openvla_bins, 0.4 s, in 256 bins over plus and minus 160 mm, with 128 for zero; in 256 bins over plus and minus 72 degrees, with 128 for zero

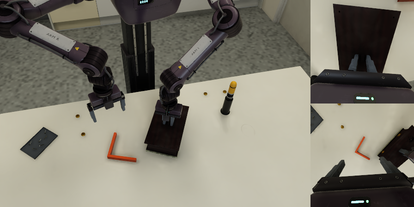R -183 37 1069, 1 64 77, 89 -36 29, 110. L 59 85 1241, 1 64 77, -97 -19 17, 24. Base. Camera 1100, -1 -64 -77

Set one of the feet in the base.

128 128 128 128 128 128 255 139 100 109 128 127 127 64 128 128 128
